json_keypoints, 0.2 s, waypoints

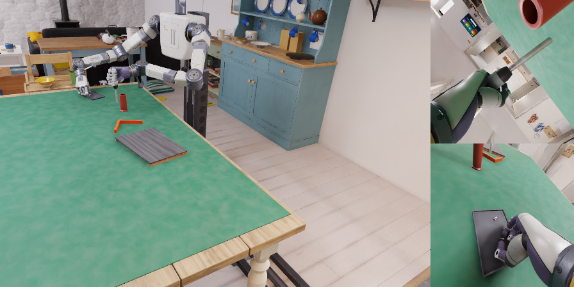R 587 -294 -2, -21 14 -97, 55 83 0, 4, tips 18 33 105, 18 61 107, 7 43 73, -10 40 65, -21 39 59. L 658 131 211, 86 50 -10, -49 87 11, 0, tips 35 -64 103, 20 -38 68, 6 -37 67, -9 -33 62, -22 -32 59. Base. Camera 1466 1662 733, -66 -59 -46, -69 72 6
{"right": {"points": [612.0, -311.2, 113.7, 580.1, -304.2, -2.4, 593.6, -283.8, -2.3], "thumb": [17.9, 32.9, 105.1], "index": [18.1, 61.5, 106.9], "middle": [6.5, 43.4, 72.9], "ring": [-9.8, 40.1, 65.3], "little": [-21.2, 39.0, 59.0]}, "left": {"points": [554.7, 71.0, 223.4, 653.2, 139.4, 212.5, 663.0, 122.1, 210.4], "thumb": [34.7, -64.0, 103.1], "index": [19.8, -38.0, 68.0], "middle": [5.6, -37.1, 67.4], "ring": [-9.4, -33.1, 62.3], "little": [-22.1, -32.1, 59.1]}, "base": [0.0, 0.0, 0.000]}

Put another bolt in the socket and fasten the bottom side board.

{"right": {"points": [611.5, -311.0, 109.1, 580.3, -302.2, -6.9, 591.3, -285.5, -6.8], "thumb": [17.9, 37.1, 103.7], "index": [18.8, 57.3, 105.4], "middle": [6.5, 43.4, 69.9], "ring": [-9.8, 40.1, 62.9], "little": [-20.1, 39.0, 56.3]}, "left": {"points": [555.3, 70.6, 224.2, 653.8, 138.9, 212.7, 663.5, 121.6, 210.6], "thumb": [34.0, -65.7, 102.1], "index": [20.3, -45.9, 56.0], "middle": [5.3, -45.0, 57.4], "ring": [-10.8, -42.2, 55.3], "little": [-22.2, -41.6, 47.6]}, "base": [0.0, 0.1, 0.000]}
